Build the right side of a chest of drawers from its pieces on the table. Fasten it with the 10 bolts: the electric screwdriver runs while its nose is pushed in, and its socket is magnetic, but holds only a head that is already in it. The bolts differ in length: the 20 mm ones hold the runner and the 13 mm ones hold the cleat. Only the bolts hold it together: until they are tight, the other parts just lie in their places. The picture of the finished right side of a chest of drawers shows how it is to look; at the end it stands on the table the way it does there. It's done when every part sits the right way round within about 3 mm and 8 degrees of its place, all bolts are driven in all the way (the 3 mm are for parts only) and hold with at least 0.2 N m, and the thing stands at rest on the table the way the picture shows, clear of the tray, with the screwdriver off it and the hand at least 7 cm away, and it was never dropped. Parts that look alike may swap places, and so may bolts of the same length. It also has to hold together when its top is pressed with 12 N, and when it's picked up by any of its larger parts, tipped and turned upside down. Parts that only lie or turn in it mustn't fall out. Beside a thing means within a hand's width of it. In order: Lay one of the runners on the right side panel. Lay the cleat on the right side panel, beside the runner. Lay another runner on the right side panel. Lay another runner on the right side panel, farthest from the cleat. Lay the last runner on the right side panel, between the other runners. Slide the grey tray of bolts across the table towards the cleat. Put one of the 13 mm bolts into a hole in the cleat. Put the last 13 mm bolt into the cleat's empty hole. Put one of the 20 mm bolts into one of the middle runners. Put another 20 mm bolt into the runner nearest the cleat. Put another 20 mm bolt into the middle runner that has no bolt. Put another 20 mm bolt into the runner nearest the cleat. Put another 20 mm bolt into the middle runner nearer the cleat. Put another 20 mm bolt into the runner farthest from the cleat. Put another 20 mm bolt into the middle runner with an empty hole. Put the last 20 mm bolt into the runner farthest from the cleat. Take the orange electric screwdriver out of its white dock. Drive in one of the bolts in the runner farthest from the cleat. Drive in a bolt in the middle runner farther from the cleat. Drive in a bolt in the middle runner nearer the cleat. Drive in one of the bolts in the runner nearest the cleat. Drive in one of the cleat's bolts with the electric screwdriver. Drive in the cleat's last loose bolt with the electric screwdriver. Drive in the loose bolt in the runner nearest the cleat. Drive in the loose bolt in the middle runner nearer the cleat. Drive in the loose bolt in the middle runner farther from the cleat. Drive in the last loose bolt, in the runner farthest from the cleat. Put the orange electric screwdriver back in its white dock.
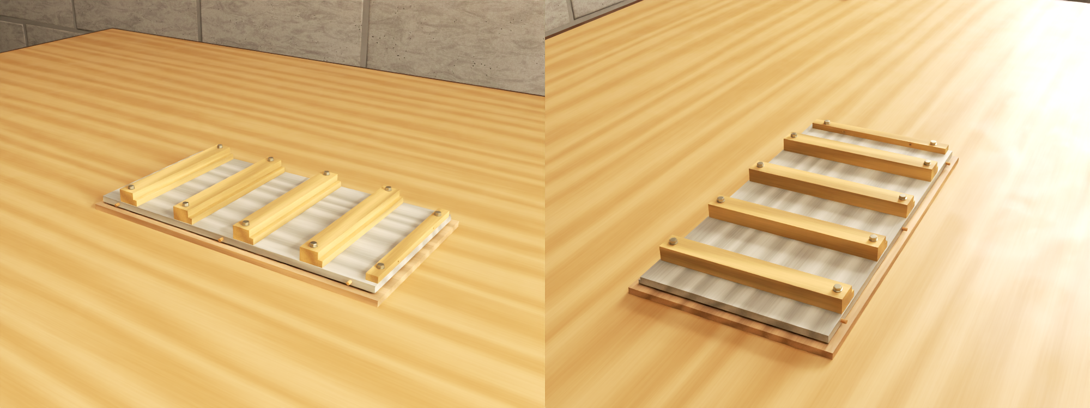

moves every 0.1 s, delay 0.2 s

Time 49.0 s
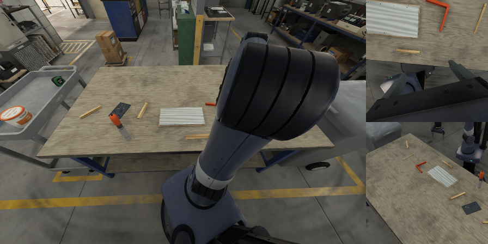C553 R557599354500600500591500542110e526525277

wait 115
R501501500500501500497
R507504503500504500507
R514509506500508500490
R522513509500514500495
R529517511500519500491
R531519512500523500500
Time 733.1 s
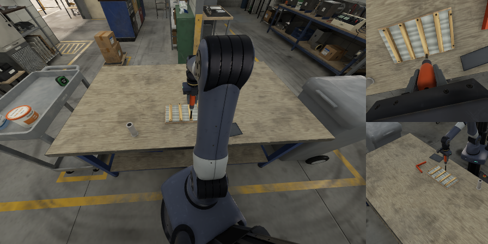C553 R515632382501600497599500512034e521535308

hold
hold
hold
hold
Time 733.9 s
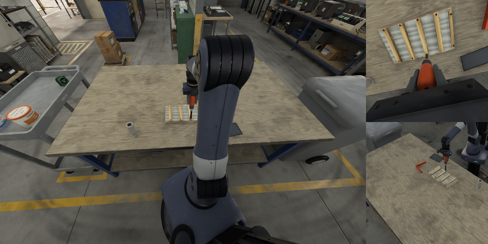C553 R515632381501600497599500512034e521535308

hold
R500504499
hold
hold
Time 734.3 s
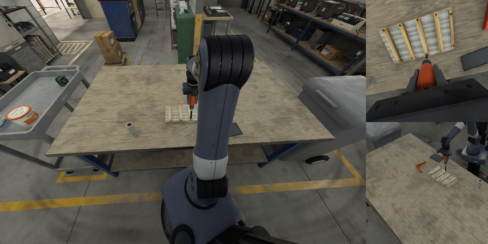C553 R515632381500600497599500512034e521535309

hold
hold
hold
R500504499
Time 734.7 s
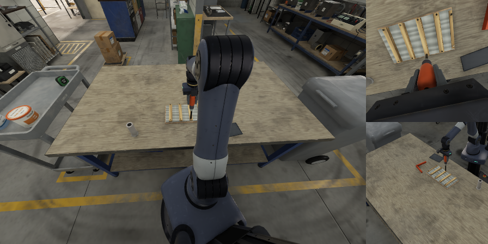C553 R515632382501600496599500513034e521535309

hold
hold
hold
hold
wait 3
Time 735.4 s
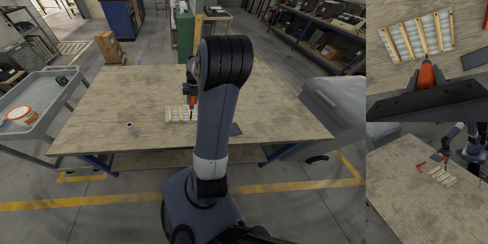C553 R512630382501600496599500510034e517533309

hold
hold
hold
hold
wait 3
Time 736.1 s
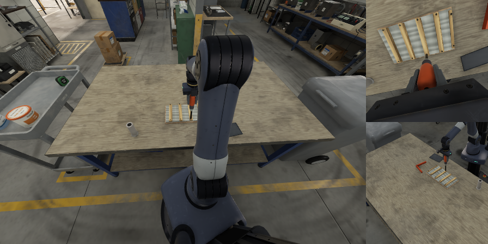C553 R512630382501600496599500510034e517533309

hold
hold
hold
hold
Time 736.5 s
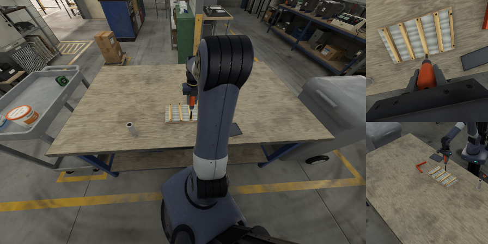C553 R512630382501600496599500510034e517533309

hold
hold
hold
hold
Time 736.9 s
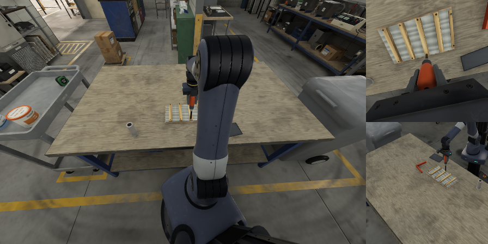C553 R512630382501600496599500510034e517533309

hold
hold
hold
hold
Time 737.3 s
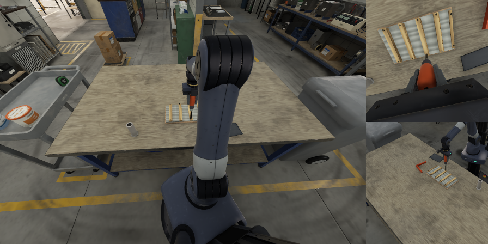C553 R512630382501600496599500510034e517533309

hold
hold
hold
hold
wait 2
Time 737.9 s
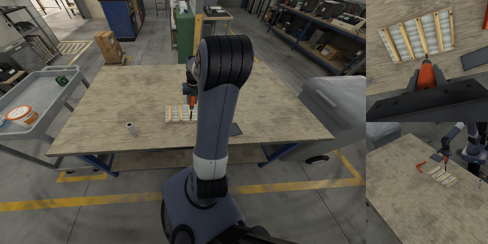C553 R512630382501600496599500510034e517533309

hold
hold
hold
hold
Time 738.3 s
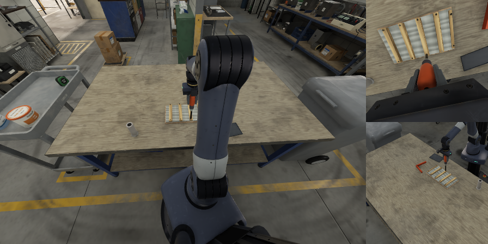C553 R512630382501600496599500510034e517533309

hold
hold
hold
hold
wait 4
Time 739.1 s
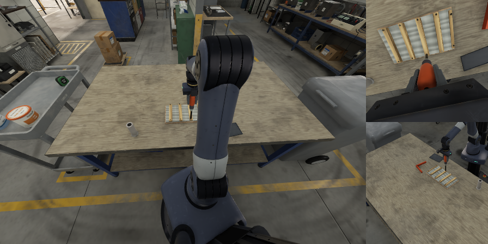C553 R512630382501600496599500510034e517533309

hold
hold
hold
hold
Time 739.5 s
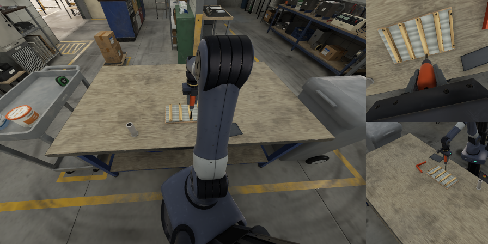C553 R512630382501600496599500510034e517533309

hold
hold
R503503499499500502500
R507501499499500505500
R513501499499500510500
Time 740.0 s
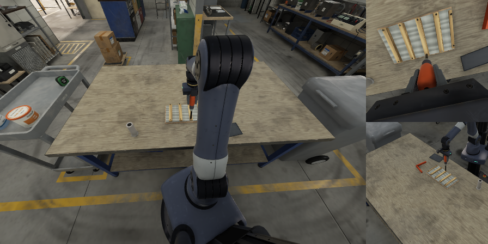C553 R512630382500600496599500510034e517533309

R518503499498500514500
R521505499498500517500
R523507499498500518500
R523508499498500518500
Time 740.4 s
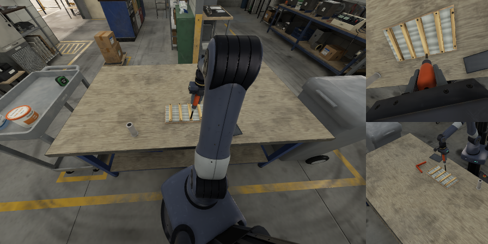C553 R518630382483599496598517511034e521533309

R521508500498500516500
R515507500498500511500
R509505499498500507500
R505502499499499503500
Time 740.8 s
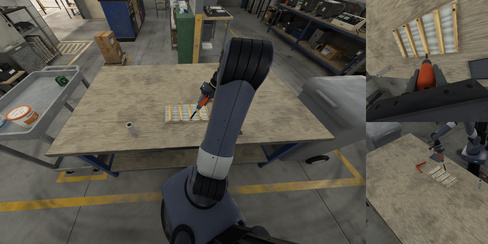C553 R527632382458591495590542510034e531536314

R503499499
R504494499
R507489499499500500500
R507485500500500497500
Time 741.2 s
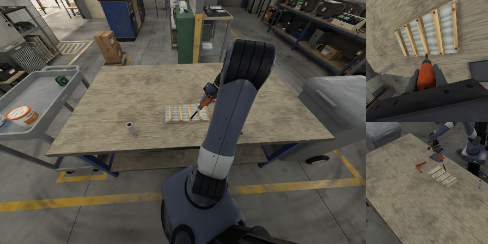C553 R530633382454589494588546510034e534538316

R505484501501500490500
R500484500502500483500
R496488500502500481500
R494491501502500481500
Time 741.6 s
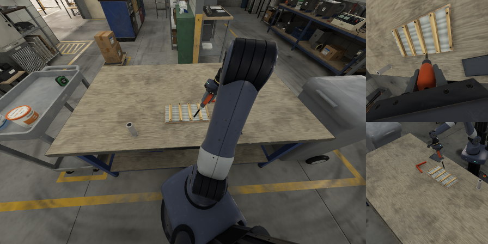C553 R532627382464593494592537510034e532536314

R495495501502500483500
R496497501502500485500
R499498501501500489500
R501499501501500493500
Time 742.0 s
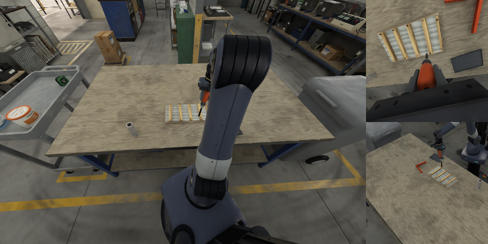C553 R530624383491600496599510511034e525533308

hold
hold
hold
hold
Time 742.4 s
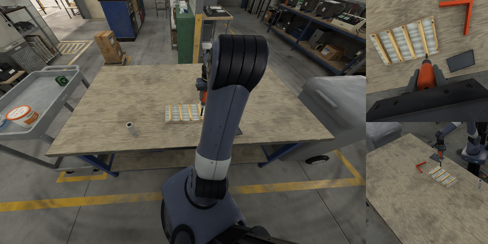C553 R530624383500600497599501511034e523532307

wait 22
R501501497
R501503495
R501504495
R500503497
R500504499
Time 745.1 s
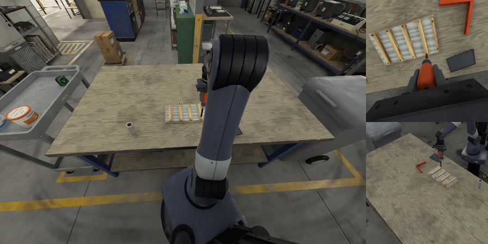C553 R530625382499600497599501511034e523532307

R500504499
R500504499
R501505499
hold
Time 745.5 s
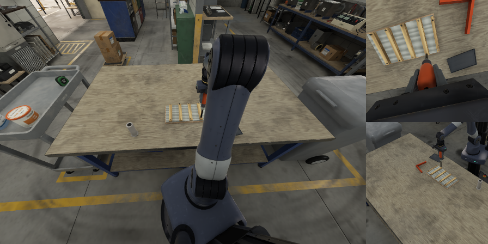C553 R530627382499600498599501511034e523532307

R500502499
R500502499
R500503499
hold
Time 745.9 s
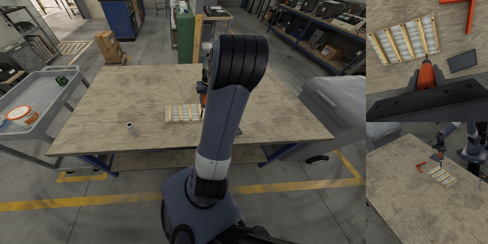C553 R530628382499600498599501511034e523532307

hold
R500503499
hold
R500503499
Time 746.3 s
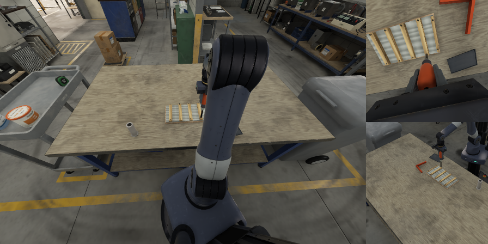C553 R530628382499600498599501511034e523532308

R500503499
R500504499
hold
hold
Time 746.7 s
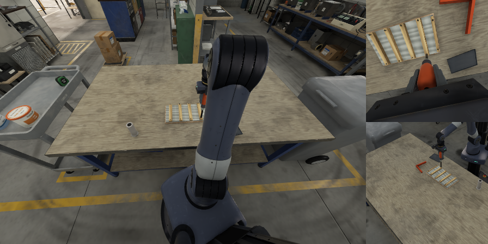C553 R530628382499600498599501511034e523532308

hold
hold
hold
R500504499
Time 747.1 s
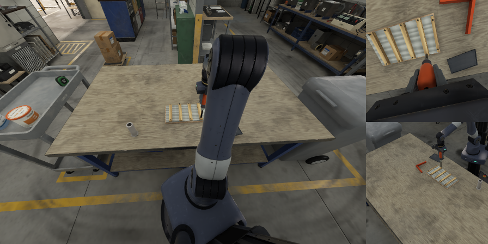C553 R530629382499600498599501511034e523532308

hold
hold
hold
hold
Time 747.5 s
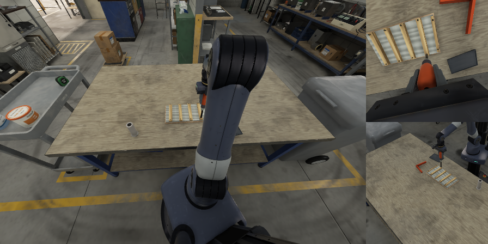C553 R530629382500600498599501511034e523532308

hold
R500504499
hold
hold
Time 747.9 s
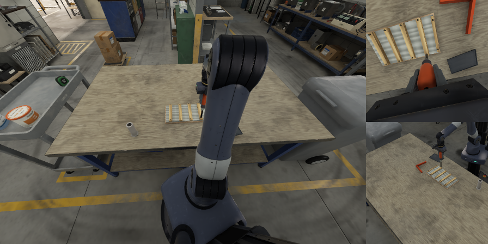C553 R530629382500600498599501511034e523532308

hold
hold
hold
R500504499
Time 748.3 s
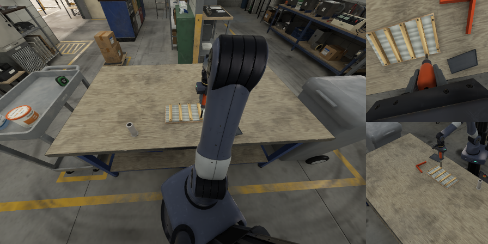C553 R530629382500600498599501511034e523533308

hold
hold
hold
hold
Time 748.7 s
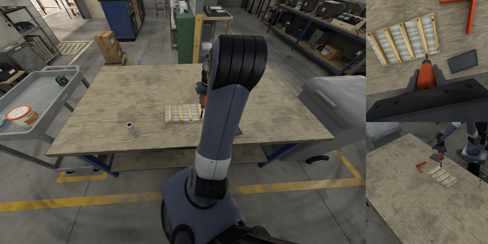C553 R530629382500600498599501511034e523533308

hold
R500504499
hold
hold
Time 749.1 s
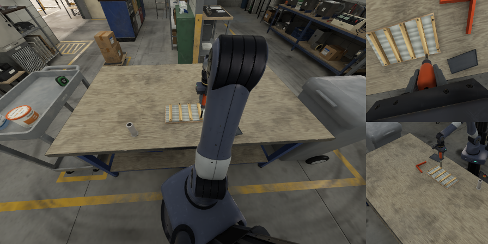C553 R530629382500600498599501511034e523533308

hold
hold
R501504499
hold
